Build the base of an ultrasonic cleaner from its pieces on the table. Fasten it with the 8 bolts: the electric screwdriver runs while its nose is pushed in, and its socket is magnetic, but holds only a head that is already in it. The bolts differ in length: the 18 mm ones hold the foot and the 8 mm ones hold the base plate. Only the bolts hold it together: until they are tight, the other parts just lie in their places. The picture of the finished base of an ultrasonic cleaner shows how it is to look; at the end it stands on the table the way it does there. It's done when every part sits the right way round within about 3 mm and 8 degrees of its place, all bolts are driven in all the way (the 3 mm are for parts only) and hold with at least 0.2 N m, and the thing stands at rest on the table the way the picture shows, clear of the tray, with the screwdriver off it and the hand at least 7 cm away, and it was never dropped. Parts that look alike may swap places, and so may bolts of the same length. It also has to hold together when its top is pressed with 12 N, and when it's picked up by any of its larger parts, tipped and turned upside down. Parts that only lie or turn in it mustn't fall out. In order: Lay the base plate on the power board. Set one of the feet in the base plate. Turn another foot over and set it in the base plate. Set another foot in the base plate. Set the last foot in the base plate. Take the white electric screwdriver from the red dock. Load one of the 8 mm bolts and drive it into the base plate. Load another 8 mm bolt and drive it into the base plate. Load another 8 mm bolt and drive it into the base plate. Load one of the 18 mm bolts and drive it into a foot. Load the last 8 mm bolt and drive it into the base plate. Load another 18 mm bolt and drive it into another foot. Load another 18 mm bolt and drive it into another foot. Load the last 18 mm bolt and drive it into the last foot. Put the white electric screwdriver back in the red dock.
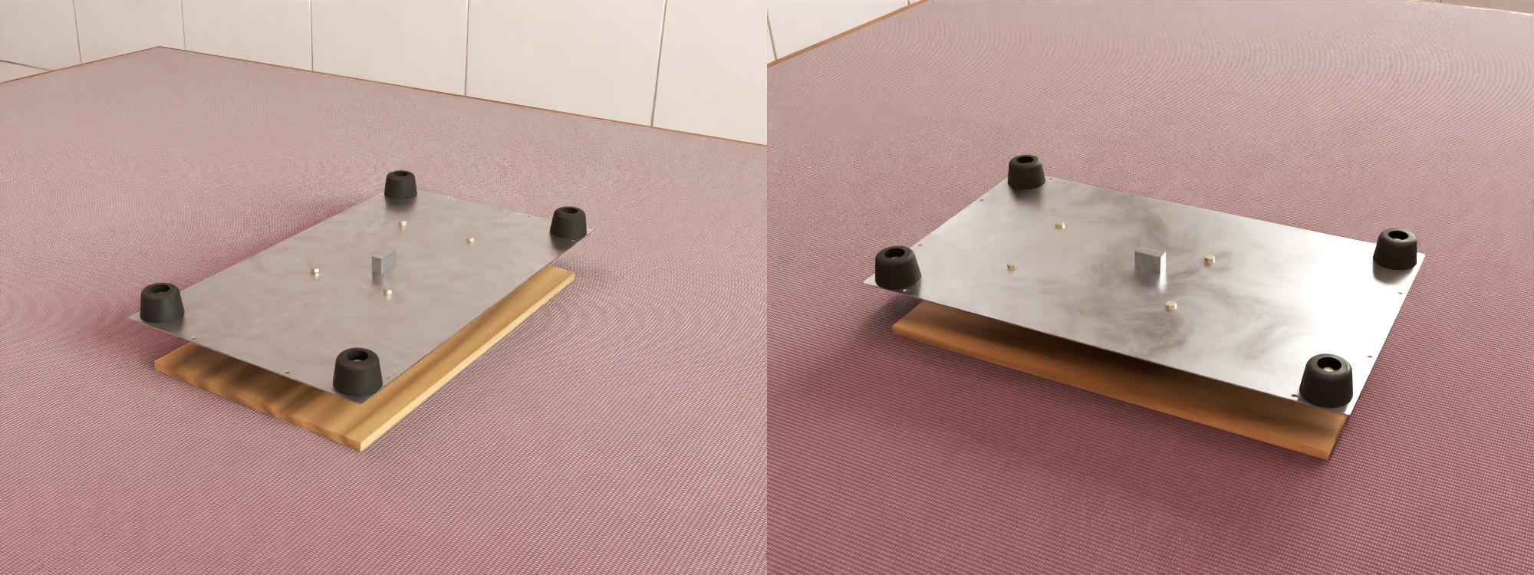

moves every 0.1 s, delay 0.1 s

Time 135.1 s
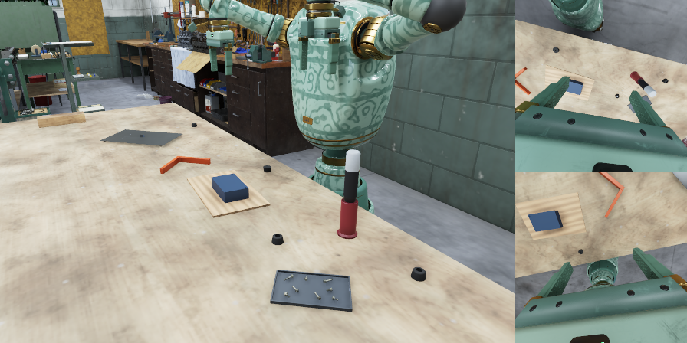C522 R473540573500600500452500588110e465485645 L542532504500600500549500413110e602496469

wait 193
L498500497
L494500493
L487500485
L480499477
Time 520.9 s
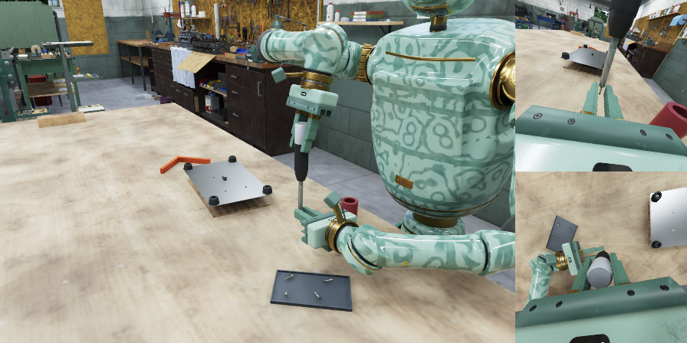C522 R525566445476596487453500588031e514517521 L526604447453510588588498548013e624594397

L501499500
L502499499
R501497500 L503499496499500501500
R501495500 L504500492497500502500
R501492501 L504500486492501504500
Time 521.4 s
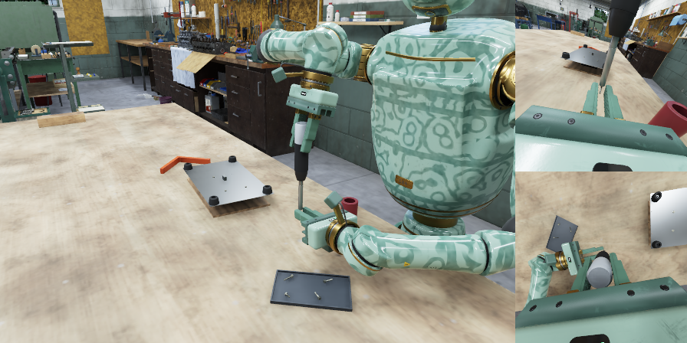C522 R525565445476596487453500588031e514517521 L526604446453510588588499548013e625594397

R501488501e501497500 L503501481485503509500
R500486503 L500502478476506514500
R498485507 L496504477467510519500
R494487515 L493505476462514522500
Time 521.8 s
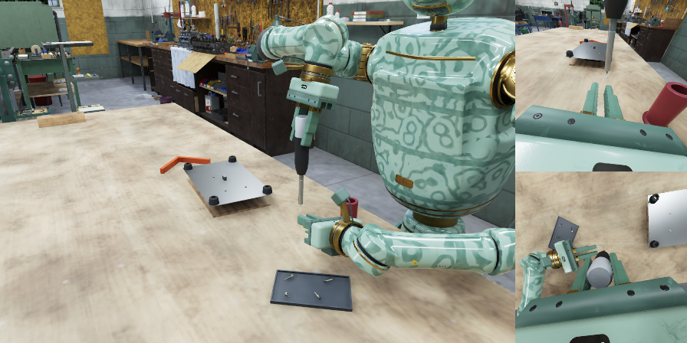C522 R525561446476596487453500588031e514515521 L527605438454522586589520542013e625590392

R490490525 L491505474459518523500
R487494535 L490505473459521522500
R483495543 L490504473459525521500
R480496548 L491504473460529518500
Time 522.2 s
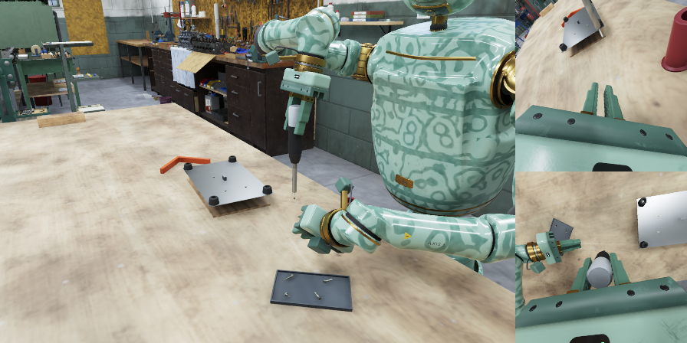C522 R521558455476596487452500588031e512513531 L523607427462554575579561496013e617582387

R479498549e494509550 L492503472462532515500
R479500548 L491502471464535513500
R480502546 L491501470465538510500
R483504540 L492501471467540506500
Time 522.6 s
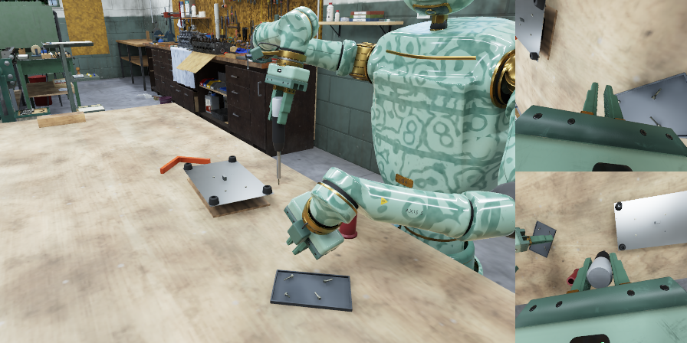C522 R513557475476596487452500588031e510516552 L519609415474582551546557432013e605572386

R488506531 L492500472469541503500
R493508520 L492501472472541500500e470484513
R497509510 L493503474475539497500
R499508503 L494507478480533496500
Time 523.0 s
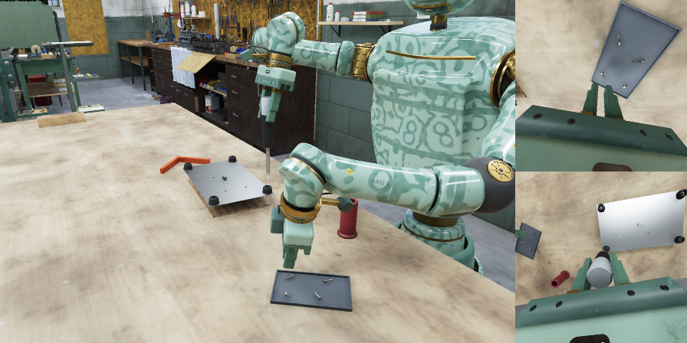C522 R507560488476596487453500588031e511520566 L515609403490597521491520403013e593563391

R500504501 L496508484486524496500
R501503500 L499511491492515497500
R501502500 L500512496496507499500
L500510498
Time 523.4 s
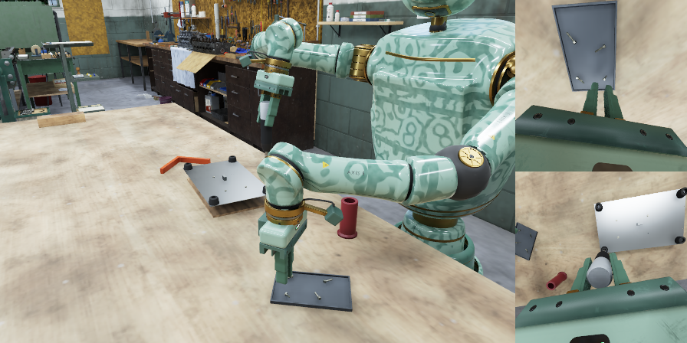C522 R507563489476596487453500588031e511522567 L513613396500600502455502411013e585560396

L500505500
L500502501
hold
hold
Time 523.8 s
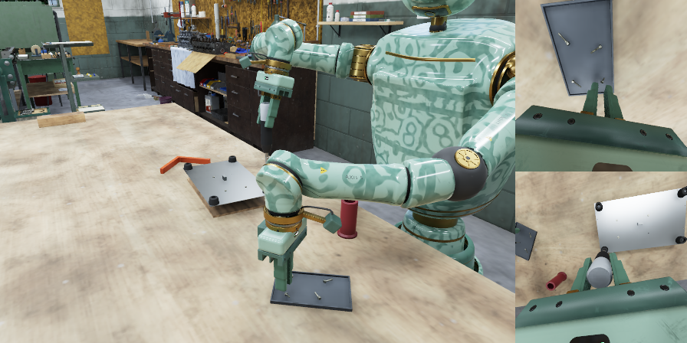C522 R507564489476596487453500588031e511523567 L513616395500600500454500411013e585561397

hold
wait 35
R501499501 L500500500
R501501501 L500502500
R501502501 L501505500499499500500
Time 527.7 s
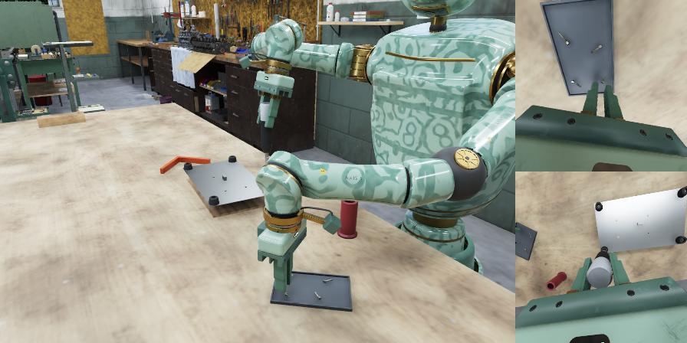C522 R507564489476596487453500588031e511523567 L513616395500600501454500411013e585561397

R501503500 L502508500
R501503500 L501507499500499500500
R501504501 L500505499
R501504501 L500504500
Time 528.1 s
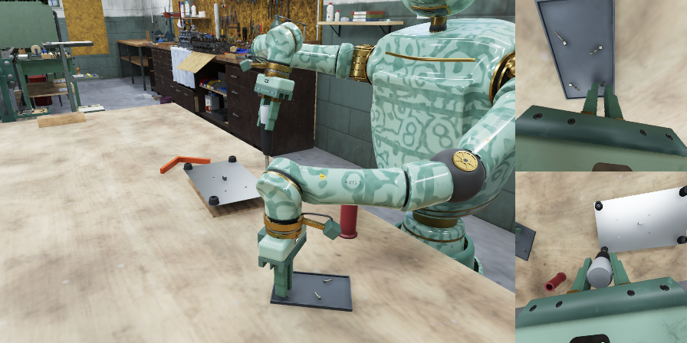C522 R507566489476596487453500588031e511524567 L513619395500600500455500411013e585562398

R501504501 L501503501
R501502500 L501502500
R501501500 L501500500500500500497
R501500500 L501500500500500500497
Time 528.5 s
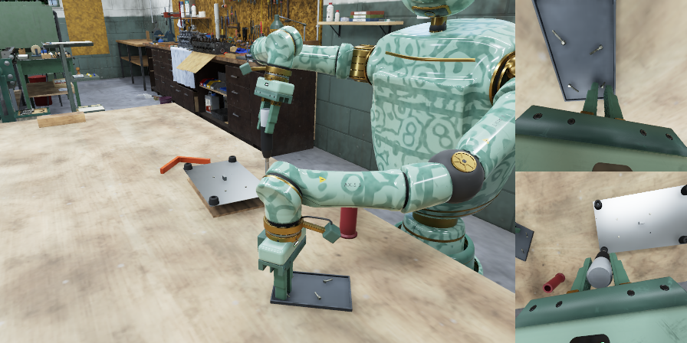C522 R507568489476596487453500588031e511525568 L513621395500600500455500411013e585563398

L501499500500500500497
R501499501
hold
hold
hold
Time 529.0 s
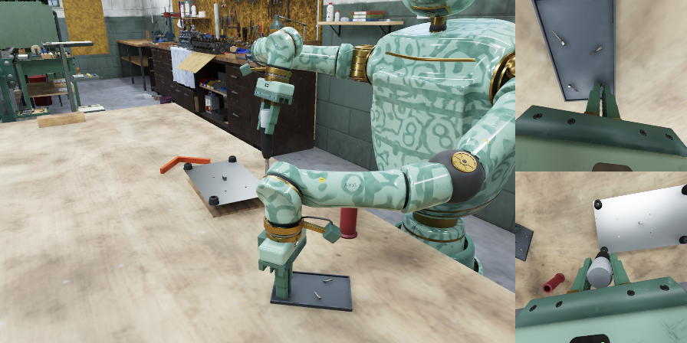C522 R507568490476596487453500588031e511525568 L513620395500600500455500411006e585563398

L500500500499499500500
L500500500499498500500
L501499501500492501500
L502499501500484501500
L502500501500476500500
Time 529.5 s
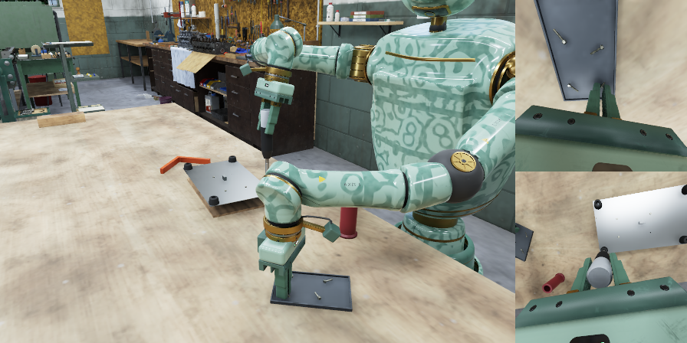C522 R507568490476596487453500588031e511525568 L513621395500600500460500409006e585563398

L502500502500471500500
L502500502500473500500
L502500501500480500505
L502500501501489500500
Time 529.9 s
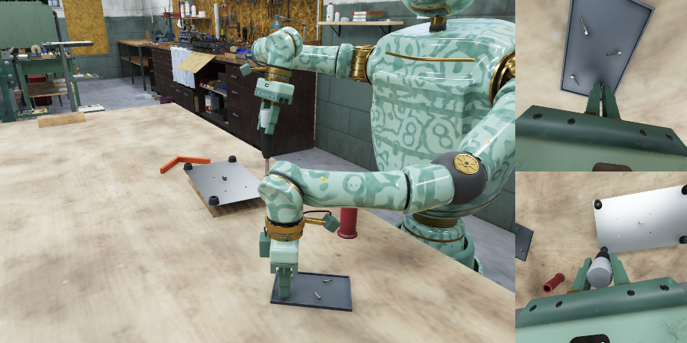C522 R507568490476596487453500588031e511525568 L514621395500600499496499400006e586564398

hold
L501499500500499500500
hold
hold
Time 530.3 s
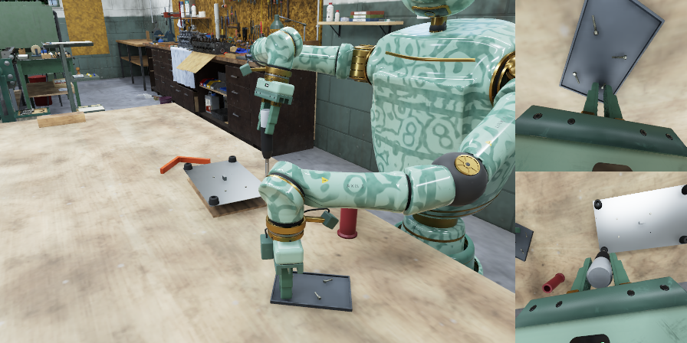C522 R507568490476596487453500588031e511525568 L514621395500600500507500400011e586564397

hold
hold
L500499501
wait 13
R501499500 L501496500
R501500500 L501492500500502500500
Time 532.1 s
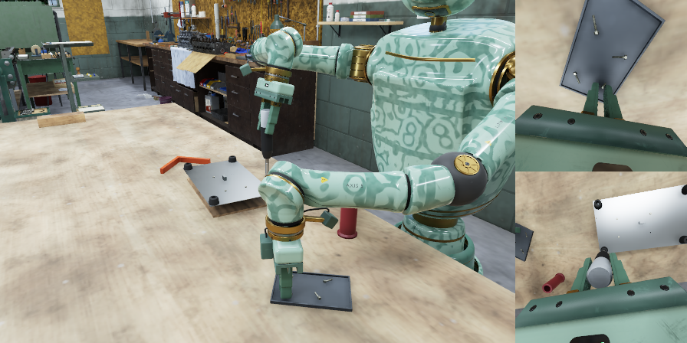C522 R507568490476596487453500588031e511525568 L514621395500600500506500400011e586564398

R501502500 L501489500500510500500
R501502500 L501490500500521500500
R500502500 L502493499500535500500
R500501500 L503496499500546500500
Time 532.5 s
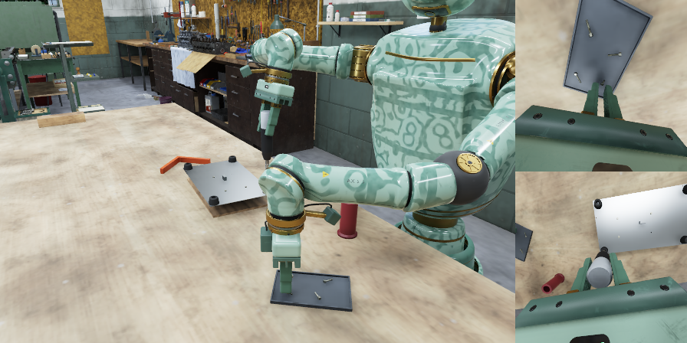C522 R507569489476596487453500588031e511526568 L514617395500600500491500400011e586563397

R501501500 L504498500500551500500
R501501500 L503499500500552500500
R501502501 L503499500500552500500
R501502501 L503499500500552500500
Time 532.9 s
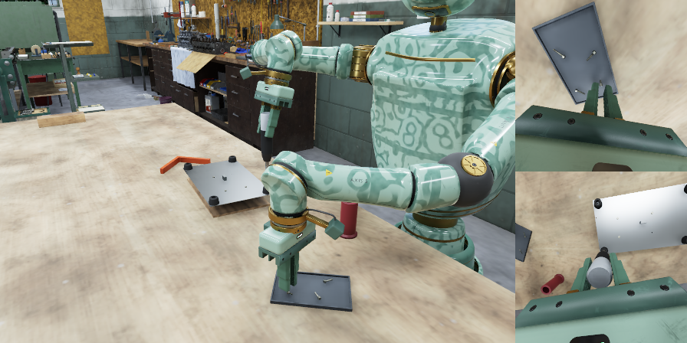C522 R507570489476596487453500588031e511526568 L515616395500600500429500430011e588564396

R501504501 L502499500500552500500
R501505500 L502499499500552500500
R500505500 L502499499500552500500
L502499500500552500500
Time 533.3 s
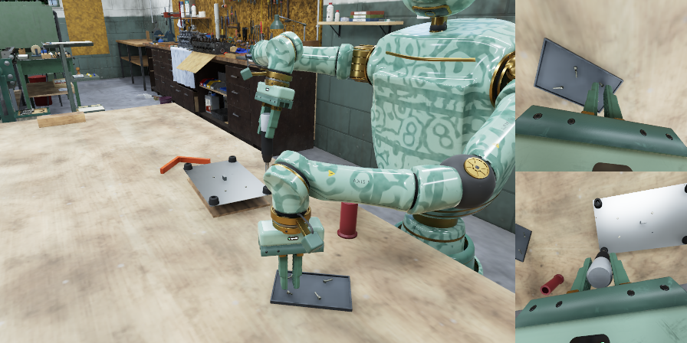C522 R507571489476596487453500588031e511527568 L516616395500600500400500498011e588564395

L503500500500552500500
L503500500500552500500
L503499499500552500500
R500504500 L502499500500552500500
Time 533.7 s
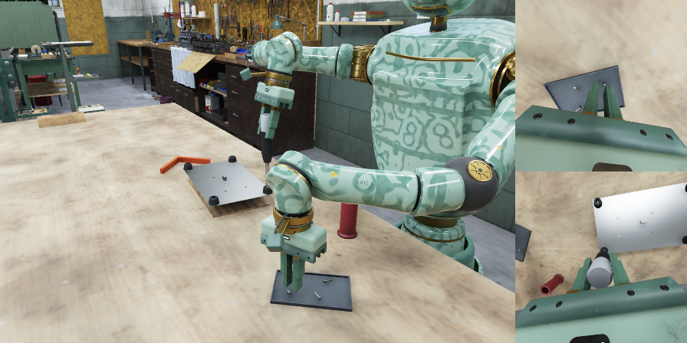C522 R507571489476596487453500588031e511527568 L517616395501600500426500567011e589565395

L503499500500551500500
L502499500500550500500
L502499499500542500500
R500504500 L501499499500530500500
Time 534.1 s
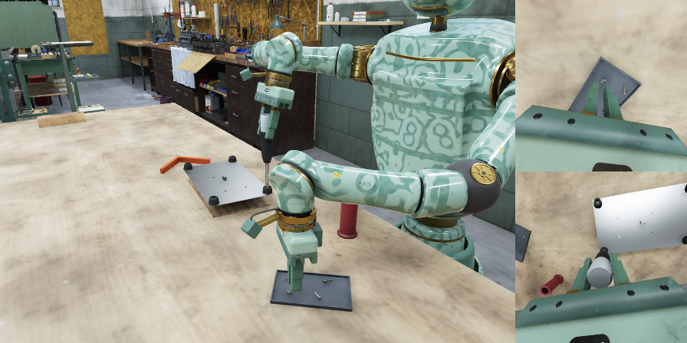C522 R507571489476596488453500588031e511527568 L519616395501600500492500600011e590566394

L501500499500516500500
L500500500
hold
hold
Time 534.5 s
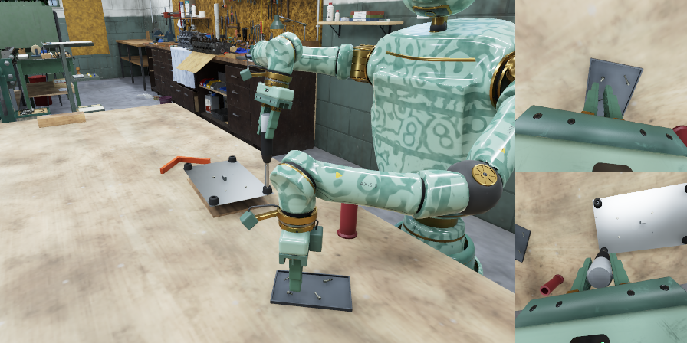C522 R507571489476596487453500588031e511527568 L519616394501600500520500598011e591566394

hold
hold
hold
hold
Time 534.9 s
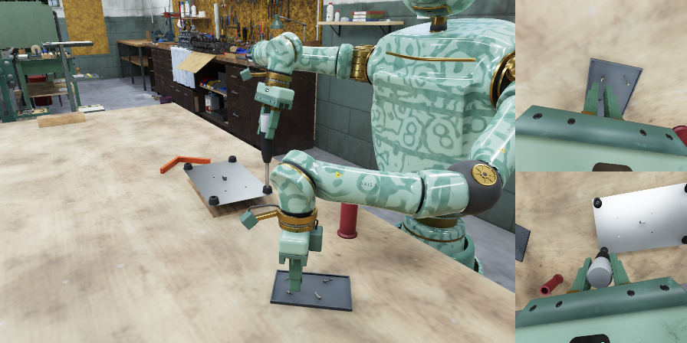C522 R507571489476596488453500588031e511527568 L519616394501600500520500598011e591566394

hold
hold
hold
hold
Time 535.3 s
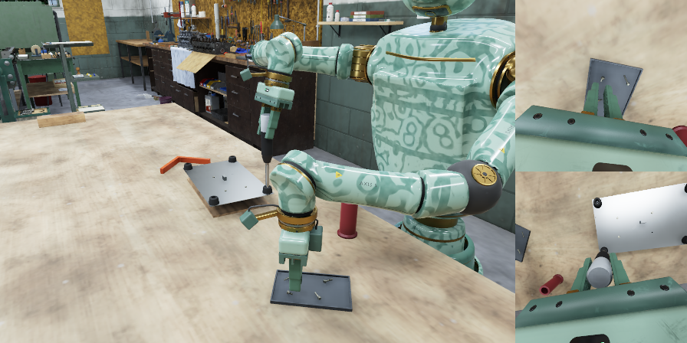C522 R507571489476596488453500588031e511527568 L519616394501600500520500598011e591566394

hold
hold
hold
hold
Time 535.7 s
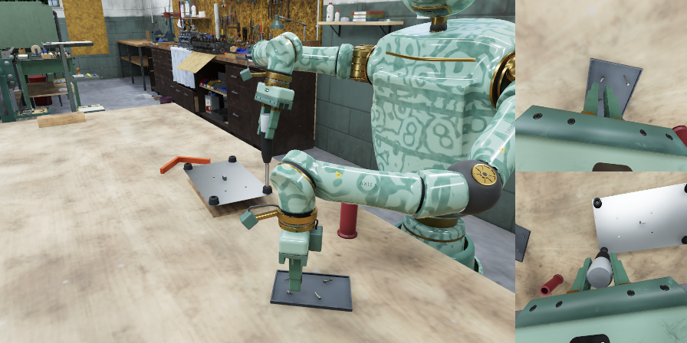C522 R507571489476596488453499588031e511527568 L519616395501600500520500598011e591566394

hold
hold
hold
hold
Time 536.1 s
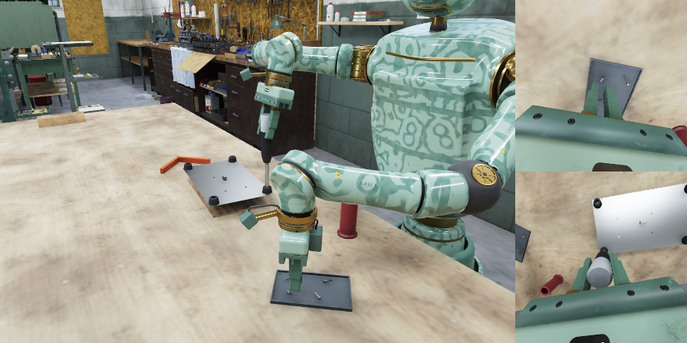C522 R507571489476596488453499588031e511527568 L519616395501600500520500598011e591566394

hold
hold
hold
hold
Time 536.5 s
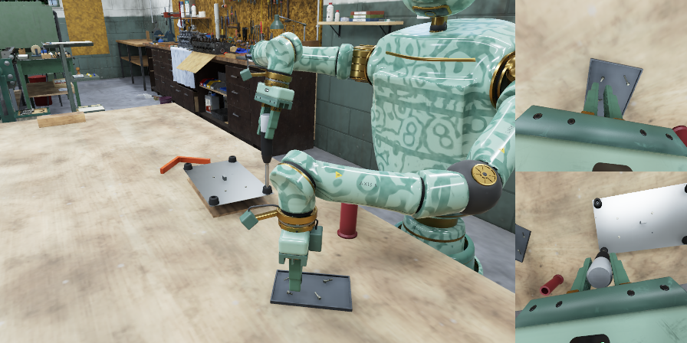C522 R507571489476596488453500588031e511527568 L519616395501600500520500598011e591566394

hold
hold
hold
hold
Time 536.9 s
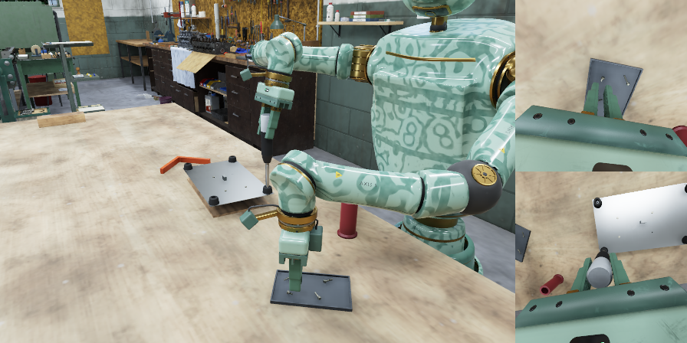C522 R507571489476596487453500588031e511527568 L519616394501600500520500598011e591566394

hold
hold
hold
hold
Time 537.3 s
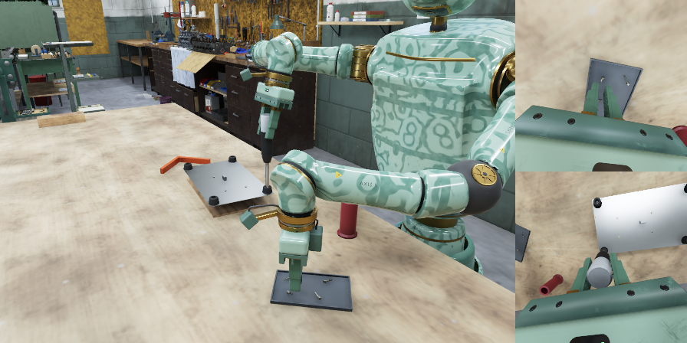C522 R507571489476596488453499588031e510527567 L519616394501600500520500598011e591566394

hold
hold
hold
hold
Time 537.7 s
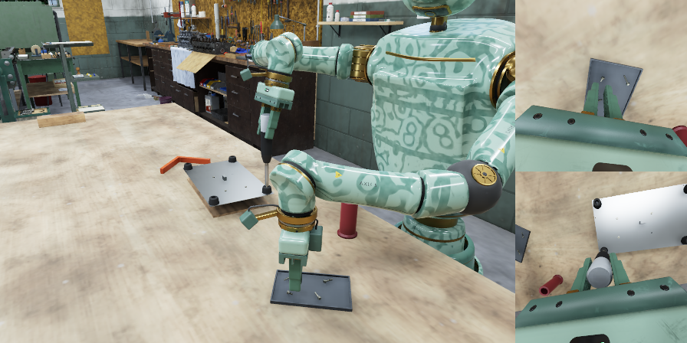C522 R507571489476596488453499588031e510527567 L519616395501600500520500598011e591566394

hold
hold
hold
hold
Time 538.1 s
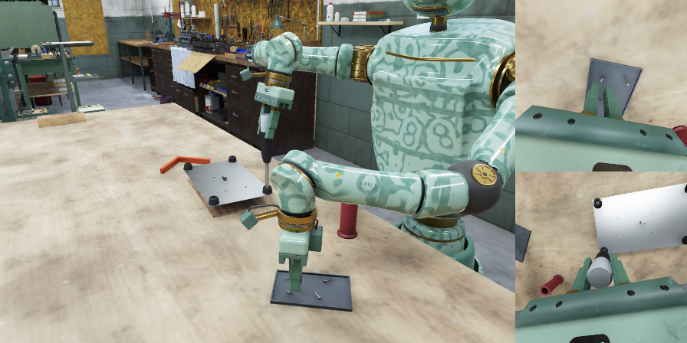C522 R507571489476596487453500588031e511527568 L519616394501600500520500598011e591566394

hold
hold
hold
hold
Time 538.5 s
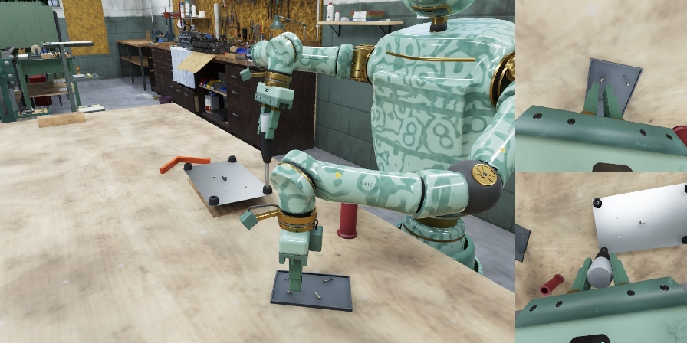C522 R507571489476596487453500588031e511527568 L519616394501600500520500598011e591566394

hold
hold
hold
hold
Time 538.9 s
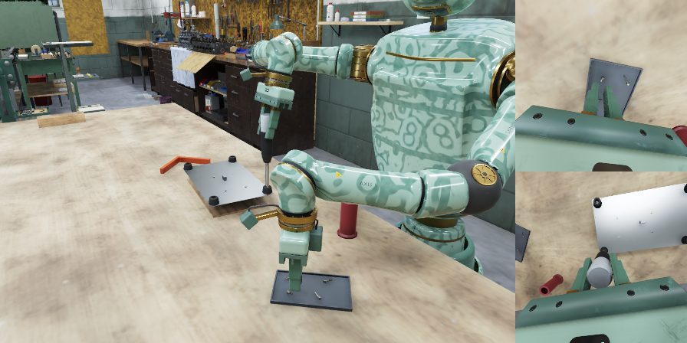C522 R507571489476596488453499588031e511527568 L519616394501600500520500598011e591566394

hold
hold
hold
hold
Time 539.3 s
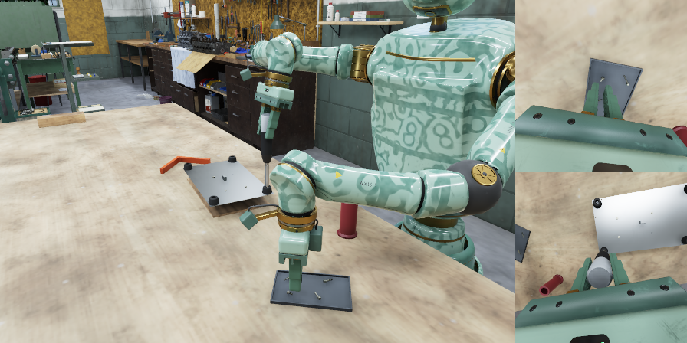C522 R507571489476596488453499588031e511527568 L519616395501600500520500598011e591566394

L500500500500500500503
L500501500500502500500
L500502500500503500497
R500504499 L499504500500505500500
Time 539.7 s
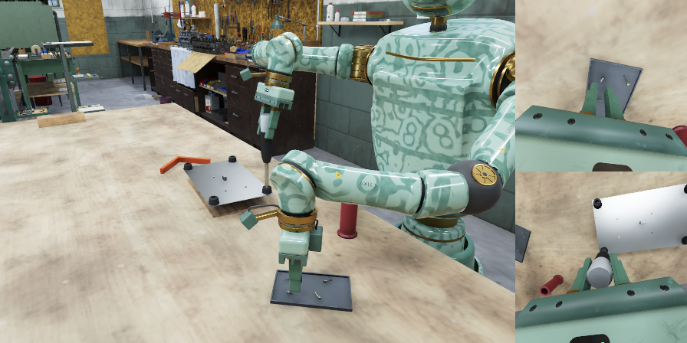C522 R507571489476596488453499588031e511527568 L519616394501600500521500598014e591566394

R500504498 L499506499500507500500
L499506499501507500500
R502504500 L500506499501507500500
L500505500500505500500
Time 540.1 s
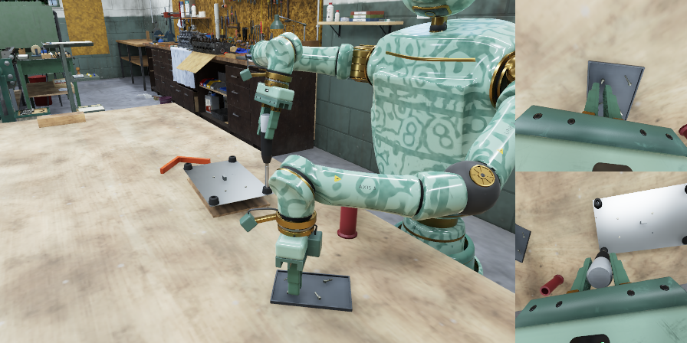C522 R507571489476596488453499588031e510527567 L519618394501600500529500596010e590567395

L500505500
R501503501 L500504500500501501500
R501503502 L501504500
L501503500
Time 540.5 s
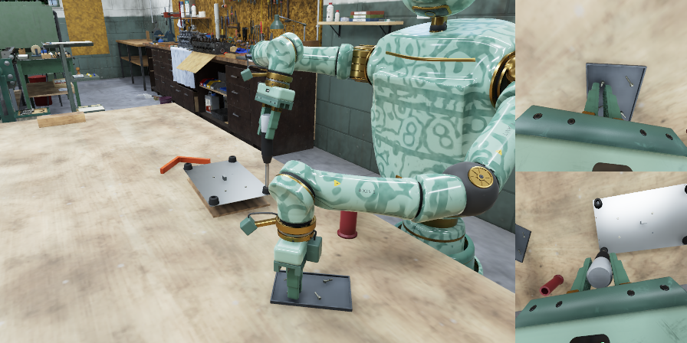C522 R507571489475596487453500588031e510527568 L518620394501600500534499594010e591568395

R500504502
hold
R499504501
R499503500
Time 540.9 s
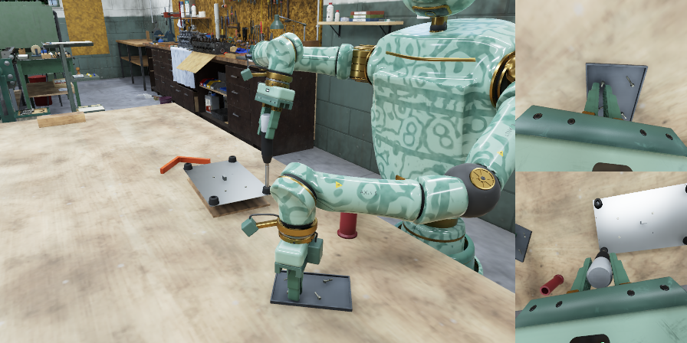C522 R507571490475596486452500588031e511527568 L519621394500600500534500594010e591568395

R499503500
R499503499
hold
R500503499
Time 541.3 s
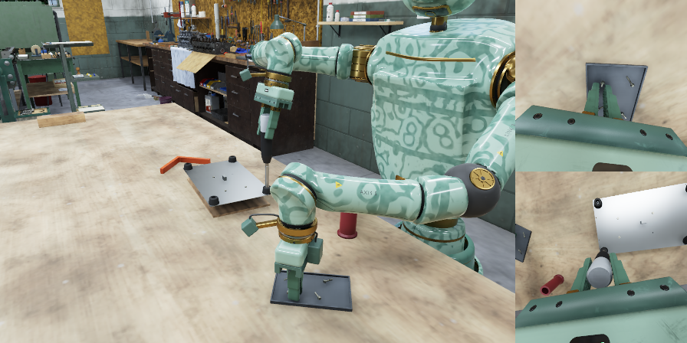C522 R507571489476596487453500588031e511527568 L519621394500600500534500594010e591568395

hold
R501503500
hold
hold
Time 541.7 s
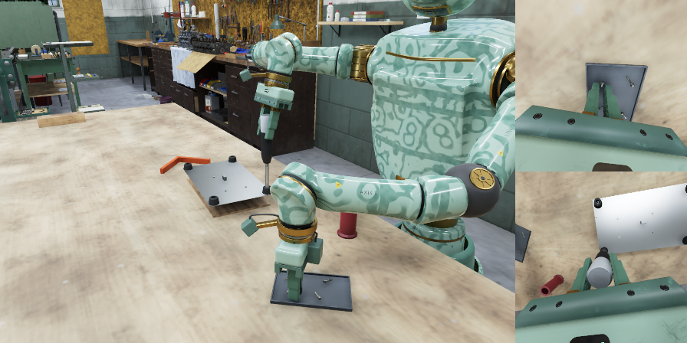C522 R507571489476596487453500588031e510527567 L519621394500600500534500594010e591568395

R501503501
hold
hold
R500503500
